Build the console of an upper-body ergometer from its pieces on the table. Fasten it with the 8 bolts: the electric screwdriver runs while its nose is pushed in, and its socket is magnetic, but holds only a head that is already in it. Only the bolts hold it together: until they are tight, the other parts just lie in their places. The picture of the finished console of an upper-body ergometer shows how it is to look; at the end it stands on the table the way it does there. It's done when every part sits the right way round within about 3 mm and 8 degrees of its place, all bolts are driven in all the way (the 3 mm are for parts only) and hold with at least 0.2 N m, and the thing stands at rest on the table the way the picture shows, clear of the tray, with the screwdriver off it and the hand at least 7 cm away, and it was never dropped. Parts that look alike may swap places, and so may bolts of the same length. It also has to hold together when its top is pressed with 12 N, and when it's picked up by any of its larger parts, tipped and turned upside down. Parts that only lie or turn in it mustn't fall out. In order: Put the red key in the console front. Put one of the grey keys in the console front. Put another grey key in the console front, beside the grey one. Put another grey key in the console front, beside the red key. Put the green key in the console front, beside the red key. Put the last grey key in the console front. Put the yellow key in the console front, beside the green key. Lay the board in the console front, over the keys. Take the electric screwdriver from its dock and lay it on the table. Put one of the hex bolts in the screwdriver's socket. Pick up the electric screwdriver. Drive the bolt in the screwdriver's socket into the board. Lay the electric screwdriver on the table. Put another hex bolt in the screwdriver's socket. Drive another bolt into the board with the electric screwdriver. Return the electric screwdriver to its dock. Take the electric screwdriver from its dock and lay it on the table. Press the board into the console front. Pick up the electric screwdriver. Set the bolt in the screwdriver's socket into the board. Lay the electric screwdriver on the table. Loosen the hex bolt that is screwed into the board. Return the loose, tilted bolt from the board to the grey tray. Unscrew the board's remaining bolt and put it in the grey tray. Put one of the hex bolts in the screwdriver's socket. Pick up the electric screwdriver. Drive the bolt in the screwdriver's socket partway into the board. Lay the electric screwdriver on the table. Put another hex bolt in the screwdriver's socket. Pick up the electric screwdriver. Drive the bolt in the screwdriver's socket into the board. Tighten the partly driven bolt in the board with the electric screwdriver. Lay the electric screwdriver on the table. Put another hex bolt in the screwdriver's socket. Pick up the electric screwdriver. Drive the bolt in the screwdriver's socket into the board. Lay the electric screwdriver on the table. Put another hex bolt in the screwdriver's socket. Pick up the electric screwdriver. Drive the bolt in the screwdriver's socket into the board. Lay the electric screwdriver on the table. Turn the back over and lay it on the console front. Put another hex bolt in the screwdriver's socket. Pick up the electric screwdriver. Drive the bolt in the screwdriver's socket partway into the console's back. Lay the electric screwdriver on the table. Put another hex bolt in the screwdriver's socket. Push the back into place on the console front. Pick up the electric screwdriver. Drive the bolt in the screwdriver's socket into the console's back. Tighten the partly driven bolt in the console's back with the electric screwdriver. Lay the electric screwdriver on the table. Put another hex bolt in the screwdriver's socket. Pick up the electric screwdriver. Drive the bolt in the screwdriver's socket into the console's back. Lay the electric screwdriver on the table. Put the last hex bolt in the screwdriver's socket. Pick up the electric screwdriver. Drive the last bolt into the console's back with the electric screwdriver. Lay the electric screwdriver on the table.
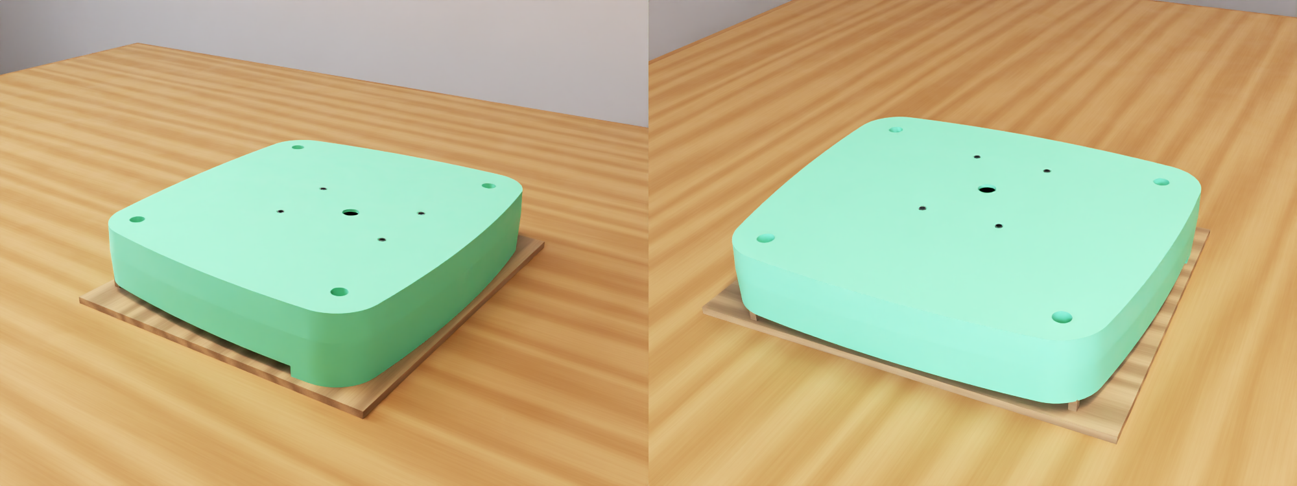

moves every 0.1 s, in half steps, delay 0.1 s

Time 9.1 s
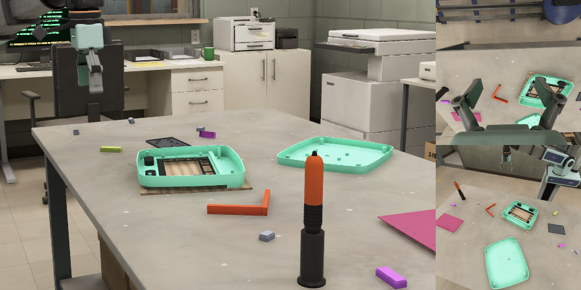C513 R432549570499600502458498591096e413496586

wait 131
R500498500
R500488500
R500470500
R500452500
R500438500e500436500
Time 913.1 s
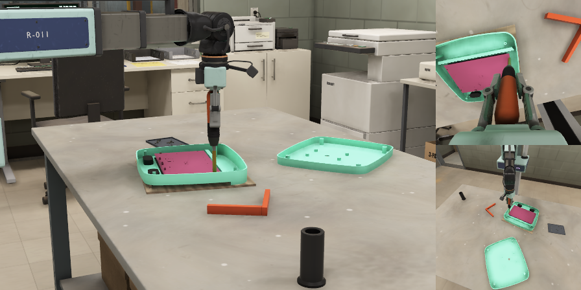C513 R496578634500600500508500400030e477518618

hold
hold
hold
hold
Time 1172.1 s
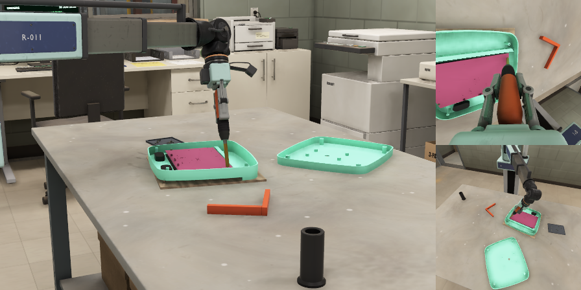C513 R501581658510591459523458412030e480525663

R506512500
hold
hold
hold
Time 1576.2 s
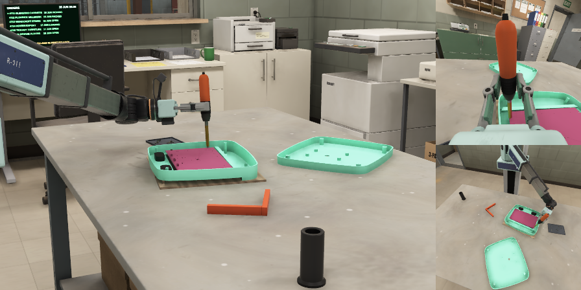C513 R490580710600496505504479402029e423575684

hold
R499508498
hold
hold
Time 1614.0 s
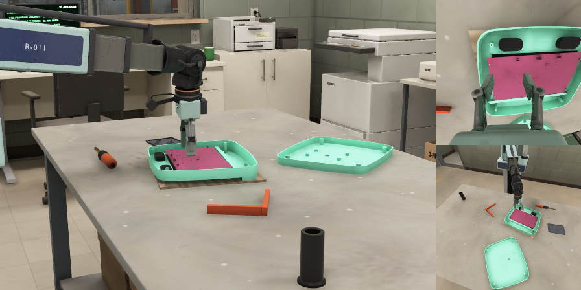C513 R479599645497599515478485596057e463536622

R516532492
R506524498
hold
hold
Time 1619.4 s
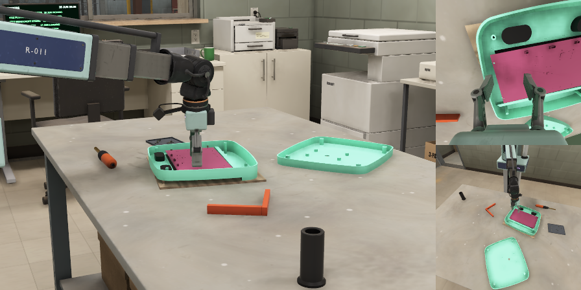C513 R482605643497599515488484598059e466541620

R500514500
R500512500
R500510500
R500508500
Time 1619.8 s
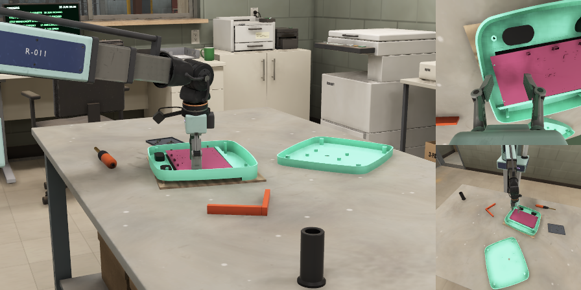C513 R482607642497599515488485598059e466543620

R500506500
R500506500
R500506500
R500508500
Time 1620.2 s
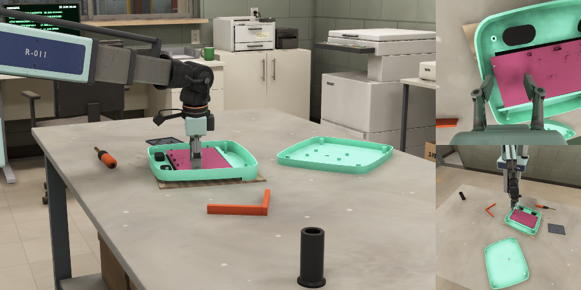C513 R482608642497599515488484598059e466544620

R500508500
R500510500
R500508500
R500506500
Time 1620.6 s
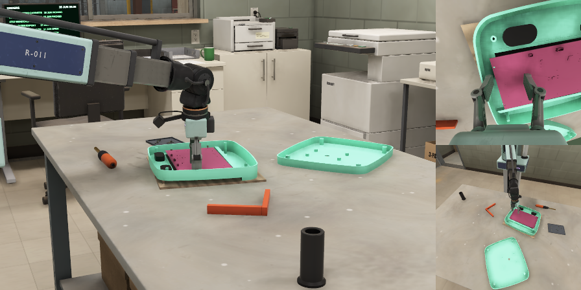C513 R482610642497599515488484598059e466546620

R500504500
hold
hold
hold
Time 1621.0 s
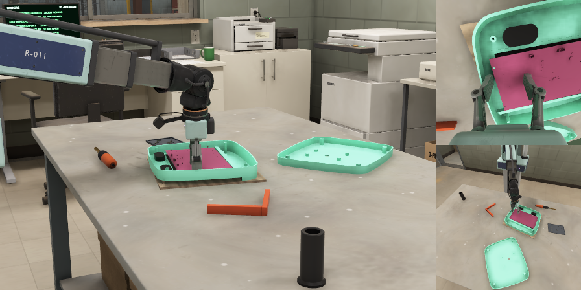C513 R482610643497599515488485598059e466546620

hold
hold
hold
hold
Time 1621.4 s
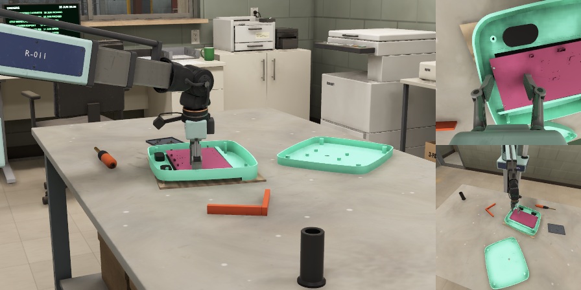C513 R482610643497599515488485598059e466546620

hold
hold
hold
hold
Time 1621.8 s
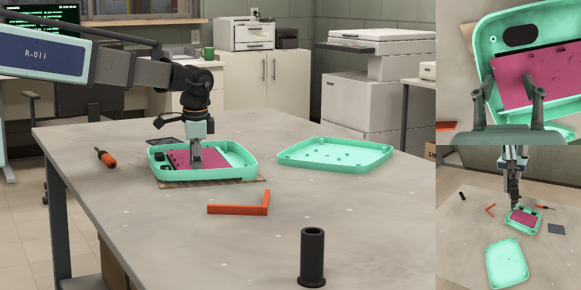C513 R482610643497599515488485598059e466546620

hold
hold
hold
hold
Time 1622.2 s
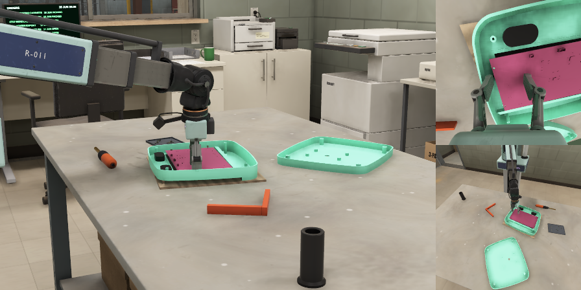C513 R482610643497599515488485598059e466546620

hold
hold
hold
hold
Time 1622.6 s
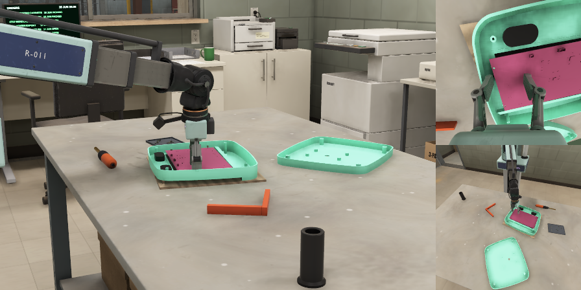C513 R482610643497599515488485598059e466546620

hold
hold
hold
hold
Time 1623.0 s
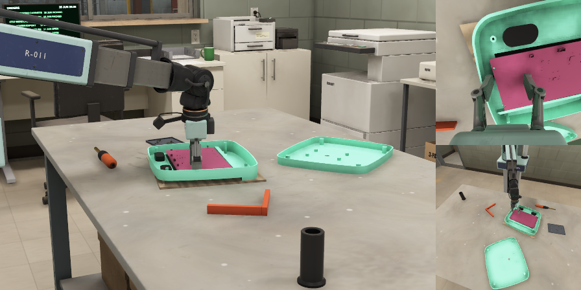C513 R482610643497599515488485598059e466546620

hold
hold
hold
hold
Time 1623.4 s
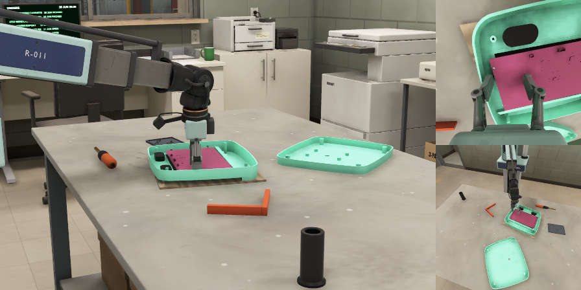C513 R482610643497599515488485598059e466546620

hold
hold
hold
hold
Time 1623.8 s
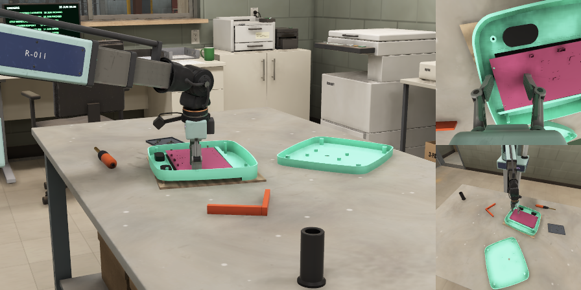C513 R482610643497599515488485598059e466546620

hold
hold
hold
hold
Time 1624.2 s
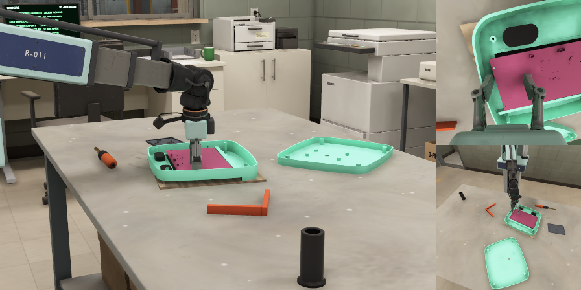C513 R482610643497599515488485598059e466546620

hold
hold
hold
hold
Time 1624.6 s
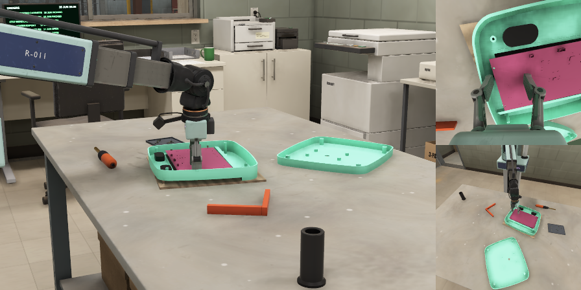C513 R482610643497599515488485598059e466546620

hold
hold
hold
hold
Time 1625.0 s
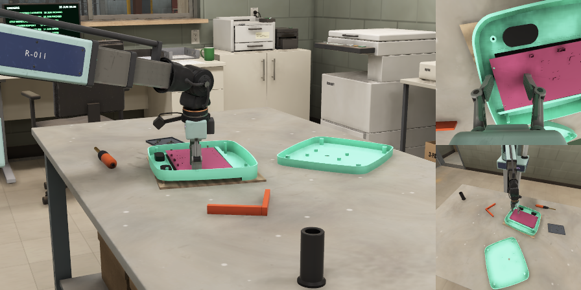C513 R482610643497599515488485598059e466546620

hold
hold
hold
hold
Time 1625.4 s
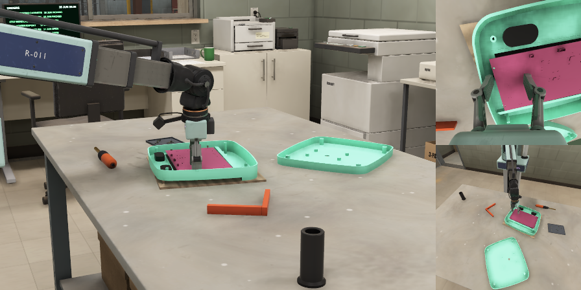C513 R482610643497599515488485598059e466546620

hold
hold
hold
hold
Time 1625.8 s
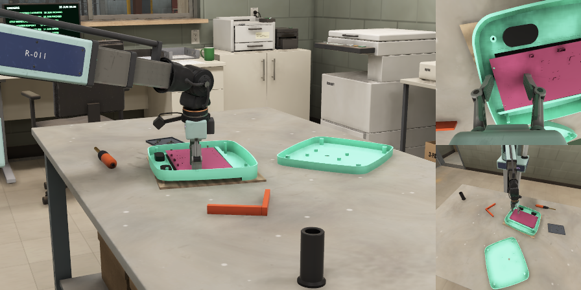C513 R482610643497599515488485598059e466546620

hold
hold
R500500500503500501500
R500500500506500500500
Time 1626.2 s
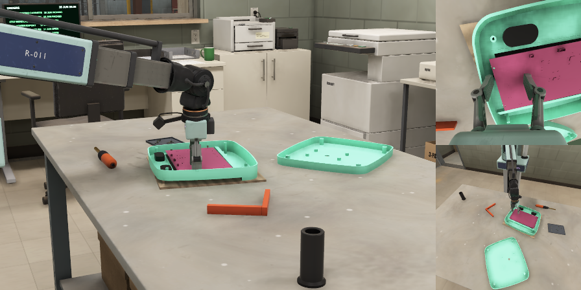C513 R482610643497599515488485598059e466546620

R499500498509500501500
R499500498509500501500
R499500498509500501500
R499500498507500502500
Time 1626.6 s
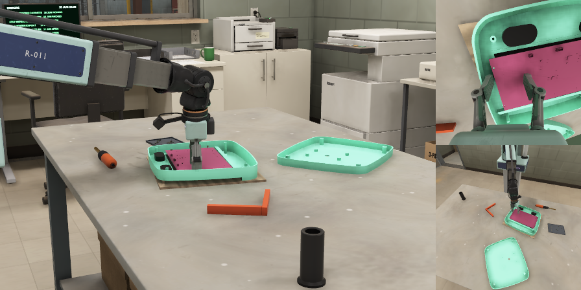C513 R482610643497598519488481597059e466546618

R499502498509500501500
R500502500509500501500
R500502500509500501500
R500502500507500502500
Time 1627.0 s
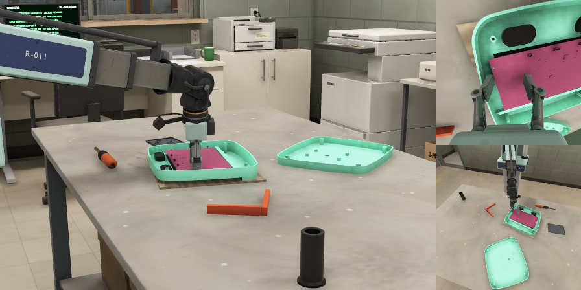C513 R482610643496597523488477597059e466546616

hold
hold
hold
R500502500502500499500
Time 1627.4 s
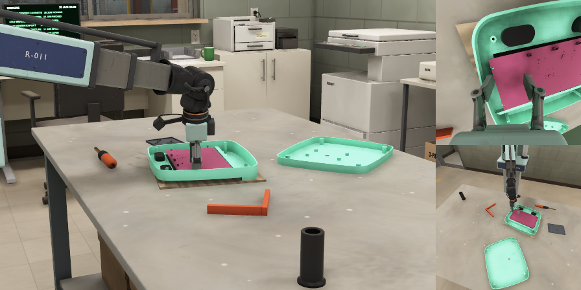C513 R482610643496596526488474596059e466547614

hold
hold
hold
hold
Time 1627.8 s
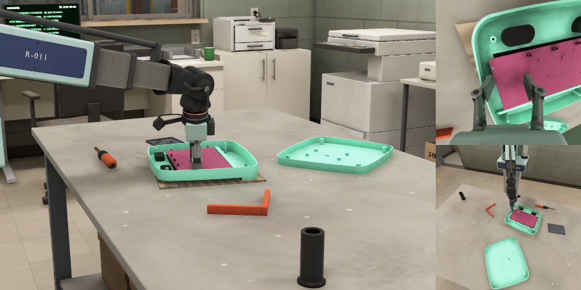C513 R482610643496596526488473596059e466547614

hold
hold
hold
hold
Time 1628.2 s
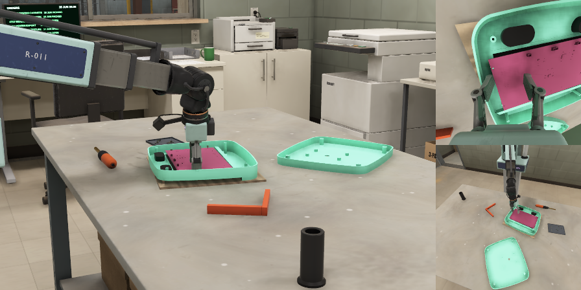C513 R482610643496596527488473596059e466547614

hold
R499502498504500500500
R499502498507500502500
R499502498509500501500
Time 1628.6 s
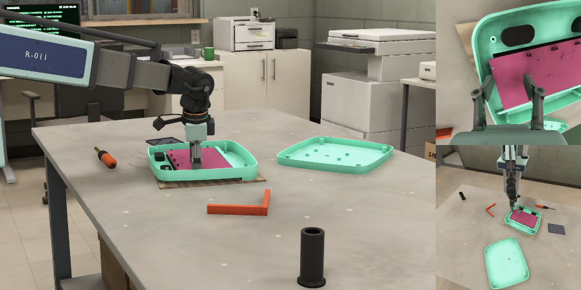C513 R482610643496596527488473595059e466547614

R500502500509500501500
R500502500509500501500
R502502499507500502500
hold
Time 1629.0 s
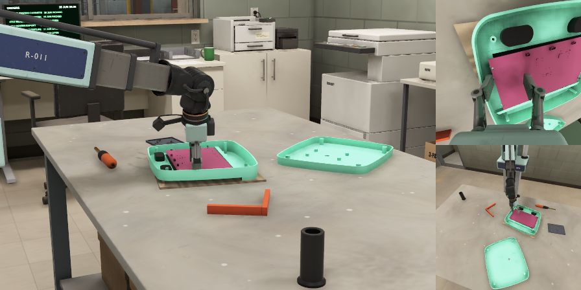C513 R482609643496595531488469594059e466547612

R501504497504500500500
hold
R500504500503500501500
hold
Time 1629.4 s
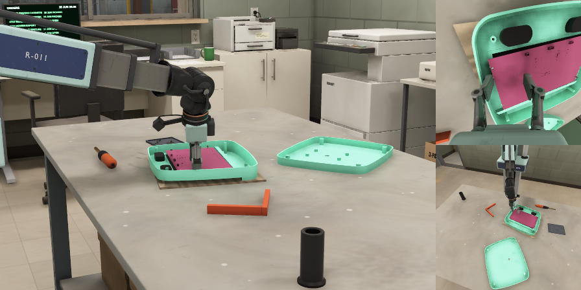C513 R482609643496594533488467593059e466547611

hold
hold
hold
hold
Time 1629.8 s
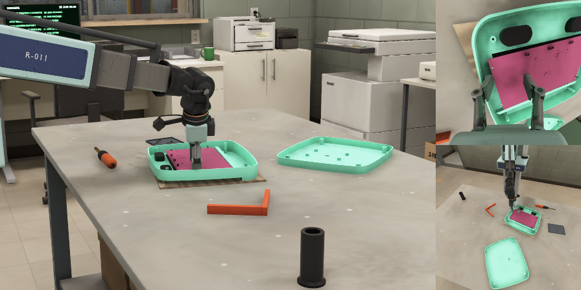C513 R482609643496594533488467594059e466547611

hold
hold
hold
hold
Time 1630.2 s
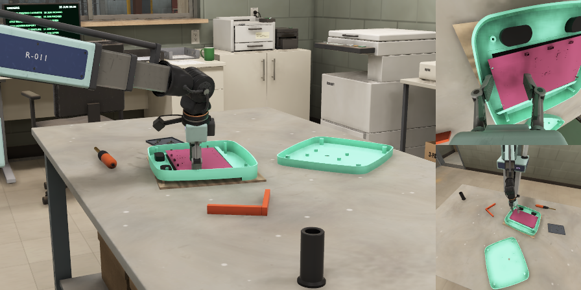C513 R482609643496594533488467594059e466547611

hold
hold
hold
hold
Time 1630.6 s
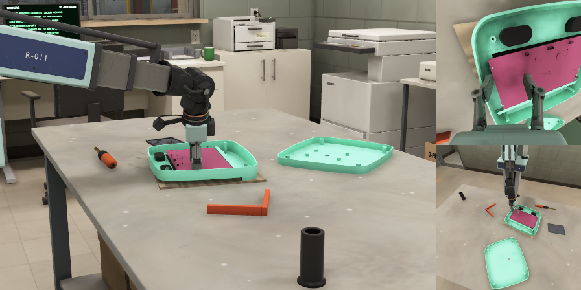C513 R482609643496594533488467594059e466547611

hold
hold
hold
hold
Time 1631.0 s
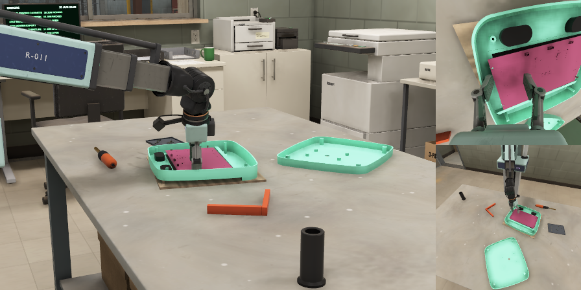C513 R482609643496594533488467594059e466547611

hold
hold
hold
hold
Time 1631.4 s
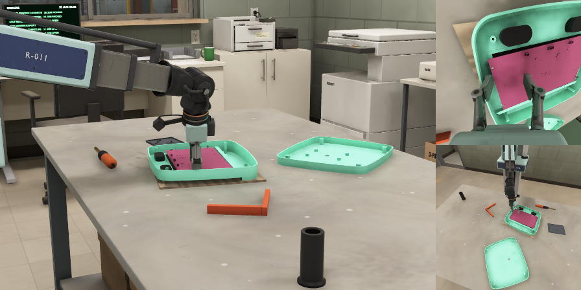C513 R482609643496594533488467594059e466547611

hold
hold
hold
hold
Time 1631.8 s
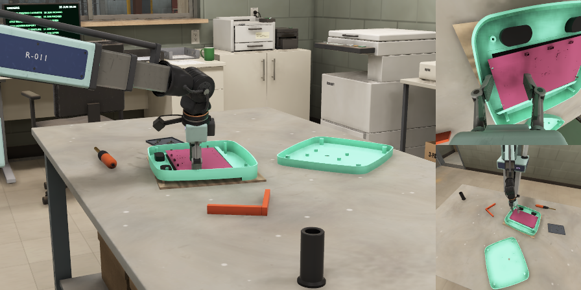C513 R482609643496594533488467594059e466547611

hold
hold
hold
hold
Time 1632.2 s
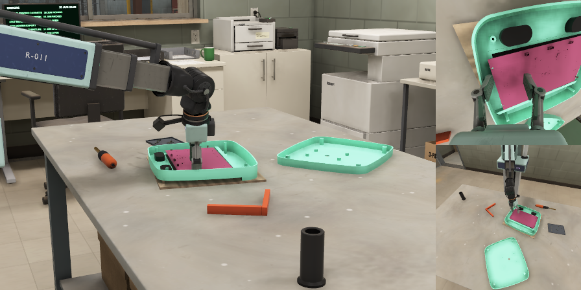C513 R482609643496594533488467594059e466547611

hold
hold
hold
hold
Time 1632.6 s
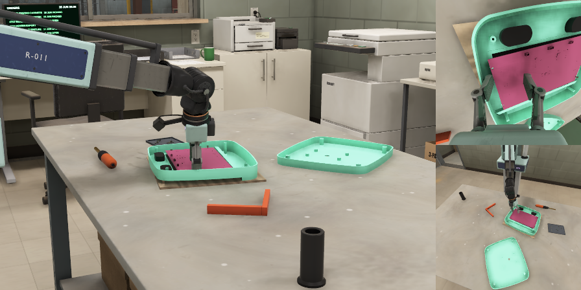C513 R482609643496594533488467594059e466547611

hold
hold
hold
hold
